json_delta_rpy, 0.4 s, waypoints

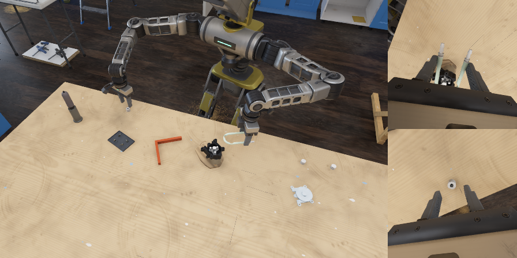R 484 -349 60, -1 0 -100, 0 -100 0, 48. L 393 295 162, 0 -4 -100, 73 69 -2, 61. Base. Camera 1054 530 1002, -52 -39 -76, -60 80 -1

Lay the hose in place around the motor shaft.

{"right": {"position": {"x": 0.6, "y": 0.4, "z": 0.1}, "rotation": {"roll": -0.1, "pitch": -0.3, "yaw": -0.4}}, "left": {"position": {"x": 8.9, "y": -37.0, "z": 6.6}, "rotation": {"roll": -0.6, "pitch": 1.8, "yaw": 29.9}, "grip": 0.48}}
